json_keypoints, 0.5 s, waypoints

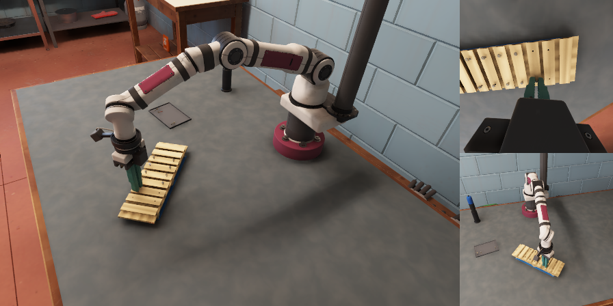R 551 -38 49, 0 0 -100, 80 59 0, 6. Camera 667 580 685, -42 -63 -66, -85 53 4
{"arm": {"points": [551.3, -37.4, 169.4, 540.7, -45.6, 49.5, 561.6, -30.2, 49.4]}}

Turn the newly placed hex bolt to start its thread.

{"arm": {"points": [553.1, -39.5, 166.4, 542.7, -37.4, 46.4, 562.1, -42.5, 46.4]}}
